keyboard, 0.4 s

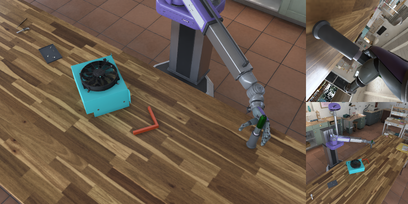R 443 1214 800, -66 14 -74, 75 6 -66, 93, tips 15 -10 122, 21 103 119, 4 105 123, -13 105 120, -28 101 99. Base. Camera 1344, 0 77 63, 100 0 0

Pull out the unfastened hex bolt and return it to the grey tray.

> x70 thumb 13 42 0 index 0 -58 -12 middle 1 -46 -8 ring 1 -34 2 little 1 -15 6
